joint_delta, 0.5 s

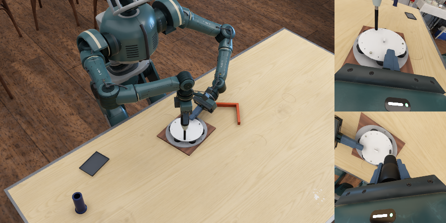R joints 90 22 -88 88 -90 92 12, 481 -57 168, 0 0 -100, 82 -57 0, 37. L joints 47 51 -81 101 -42 30 -91, 408 53 39, 9 -93 -36, -100 -9 0, 0. Torso joints 345. Base. Camera 1393 -872 1432, -55 44 -71, 64 77 -2

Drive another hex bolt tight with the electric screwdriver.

R494500496500495494501490 L503498493496495499505500 B500500500
